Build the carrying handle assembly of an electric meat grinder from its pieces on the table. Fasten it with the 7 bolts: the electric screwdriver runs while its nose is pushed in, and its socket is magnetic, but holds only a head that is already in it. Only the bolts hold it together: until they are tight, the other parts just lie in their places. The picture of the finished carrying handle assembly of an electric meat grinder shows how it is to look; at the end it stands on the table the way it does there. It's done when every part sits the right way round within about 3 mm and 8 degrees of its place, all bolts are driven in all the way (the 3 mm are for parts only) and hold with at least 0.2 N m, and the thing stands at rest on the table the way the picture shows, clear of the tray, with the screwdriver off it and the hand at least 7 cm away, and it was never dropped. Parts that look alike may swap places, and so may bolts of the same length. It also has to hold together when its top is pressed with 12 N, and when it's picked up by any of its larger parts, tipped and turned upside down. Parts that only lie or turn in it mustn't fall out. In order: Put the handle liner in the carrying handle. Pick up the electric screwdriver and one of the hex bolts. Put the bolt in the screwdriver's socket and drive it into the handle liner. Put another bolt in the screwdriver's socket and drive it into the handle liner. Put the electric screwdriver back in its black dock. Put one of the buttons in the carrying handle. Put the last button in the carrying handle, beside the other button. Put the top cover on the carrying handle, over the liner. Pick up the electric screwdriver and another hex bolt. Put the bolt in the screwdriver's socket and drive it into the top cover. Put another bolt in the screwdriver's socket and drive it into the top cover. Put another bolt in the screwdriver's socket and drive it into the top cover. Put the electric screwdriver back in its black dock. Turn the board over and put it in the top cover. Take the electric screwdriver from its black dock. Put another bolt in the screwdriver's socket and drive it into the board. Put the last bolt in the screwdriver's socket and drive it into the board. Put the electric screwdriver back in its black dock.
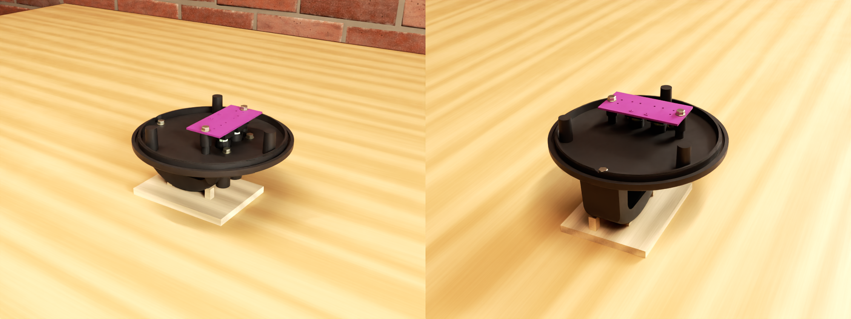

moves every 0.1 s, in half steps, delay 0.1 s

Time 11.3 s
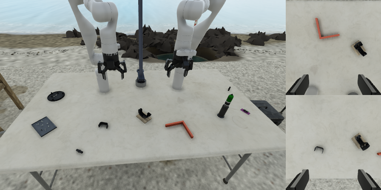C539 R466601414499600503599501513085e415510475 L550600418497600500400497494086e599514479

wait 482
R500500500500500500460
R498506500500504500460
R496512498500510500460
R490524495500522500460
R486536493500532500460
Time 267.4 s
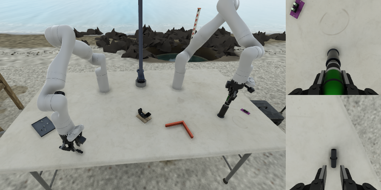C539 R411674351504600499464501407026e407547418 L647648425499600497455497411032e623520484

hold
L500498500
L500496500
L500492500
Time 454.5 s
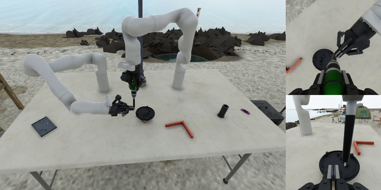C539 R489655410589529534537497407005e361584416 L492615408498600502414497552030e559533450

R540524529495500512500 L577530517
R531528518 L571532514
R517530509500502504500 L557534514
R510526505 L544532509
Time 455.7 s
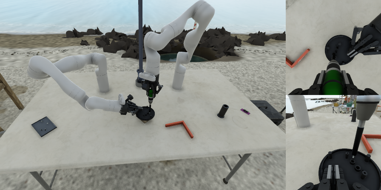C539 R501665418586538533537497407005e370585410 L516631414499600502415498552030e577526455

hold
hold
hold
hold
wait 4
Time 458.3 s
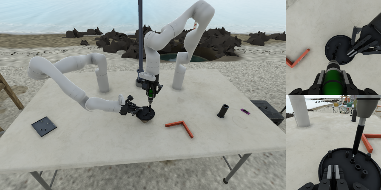C539 R501666418586538533537497407004e370586410 L516631414499600502415498552030e577526455

R500514500
hold
hold
hold
hold
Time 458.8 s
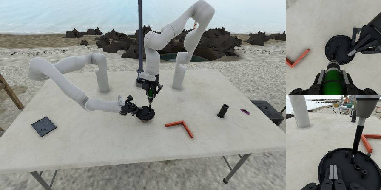C539 R501666418587537533537497407000e370587410 L516631414499600502415498552030e577526455

hold
hold
hold
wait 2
Re494518500
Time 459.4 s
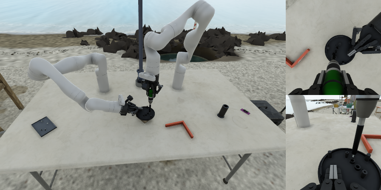C539 R501666418587537533537497407000e370587410 L516631414499600502415498552030e577526455

hold
hold
hold
hold
hold
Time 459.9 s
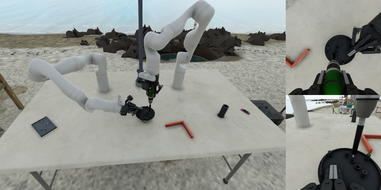C539 R501666418587537533537497407000e368589410 L516631414499600502415498552030e577526455

hold
hold
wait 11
R502514502502500504500
hold
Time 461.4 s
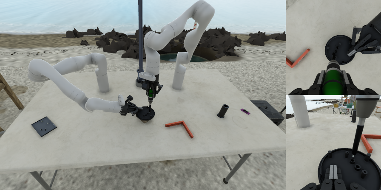C539 R501666418587537533537497407000e368589410 L516631414499600502415498552030e577526455

R502514502502500504500
hold
hold
hold
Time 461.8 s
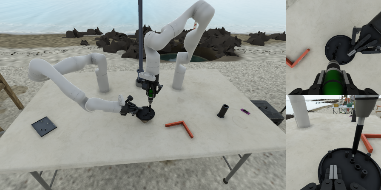C539 R501666418587537534537498407000e369589410 L516631414499600502415498552030e577526455

Re502508496
hold
hold
hold
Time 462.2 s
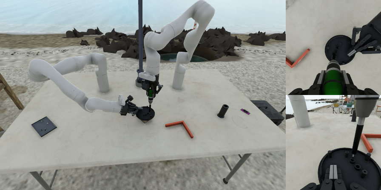C539 R501666418586537534537498407000e369589410 L516631414499600502415498552030e577526455

hold
hold
hold
hold
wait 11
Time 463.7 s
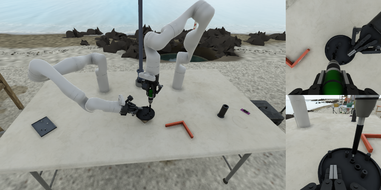C539 R501666418586537534537498407000e369589410 L516631414499600502415498552030e577526455

hold
R502514502502500502500
R504514502504500502500
R504514502504500502500
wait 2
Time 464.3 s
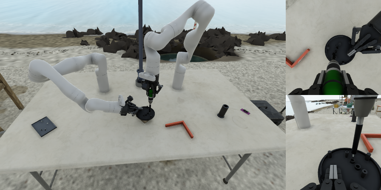C539 R501666417587536534537500407000e369590410 L516631414499600502415498552030e577526455

hold
Re502514496
hold
hold
hold
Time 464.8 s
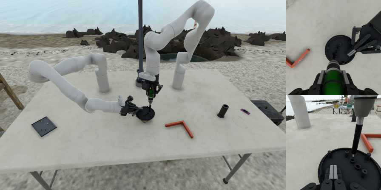C539 R501666418586537534537500407000e368591410 L516631414499600502415498552030e577526455

hold
hold
hold
hold
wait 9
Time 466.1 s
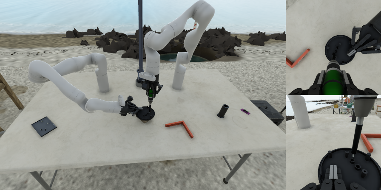C539 R501666418587536534537500407000e368591410 L516631414499600502415498552030e577526455

hold
hold
hold
R504514504498500504500
R506514504496500504500
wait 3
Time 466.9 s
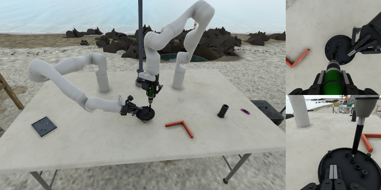C539 R501666418586538533537498407000e368590410 L516631414499600502415498552030e577526455

hold
hold
hold
hold
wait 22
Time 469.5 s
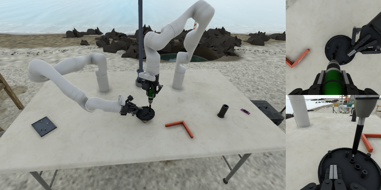C539 R501666418586538533537498407000e368590410 L516631414499600502415498552030e577526455

hold
hold
hold
hold
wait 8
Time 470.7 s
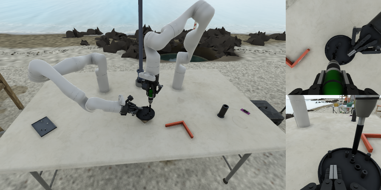C539 R501666418586538533537498407000e368590410 L516631414499600502415498552030e577526455

hold
hold
hold
hold
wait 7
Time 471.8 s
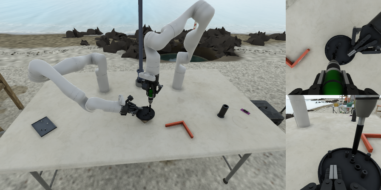C539 R501666418586538533537498407000e368590410 L516631414499600502415498552030e577526455

hold
hold
hold
hold
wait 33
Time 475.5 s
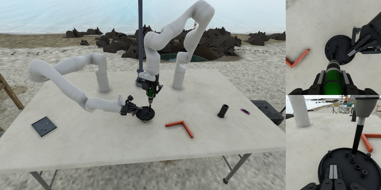C539 R501666418586538533537498407000e368590410 L516631414499600502415498552030e577526455

hold
hold
hold
hold
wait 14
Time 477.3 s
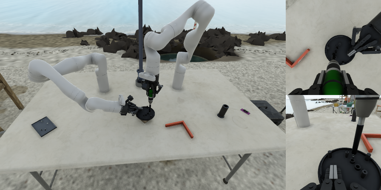C539 R501666418586538533537498407000e368590410 L516631414499600502415498552030e577526455

hold
hold
hold
hold
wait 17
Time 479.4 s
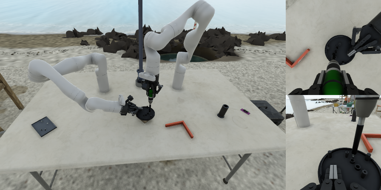C539 R501666418586538533537498407000e368590410 L516631414499600502415498552030e577526455

hold
hold
hold
hold
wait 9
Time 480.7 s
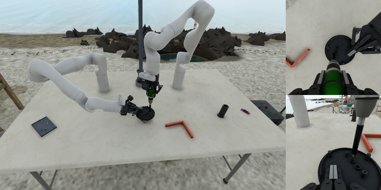C539 R501666418586538533537498407000e368590410 L516631414499600502415498552030e577526455

hold
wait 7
L500500500
L500502498
L500504498
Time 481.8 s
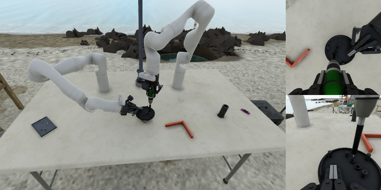C539 R501666418586538533537498407000e368590410 L516631414499600502415498552030e577526455

L500504498
L500504500
L500504500
L500504500
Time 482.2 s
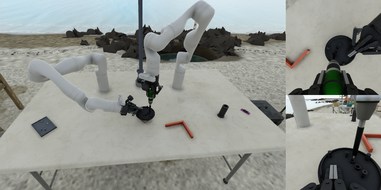C539 R501666418586538533537498407000e368590410 L516632413499600502415498552030e577526455

L500504500
L500504500
L500502500
hold
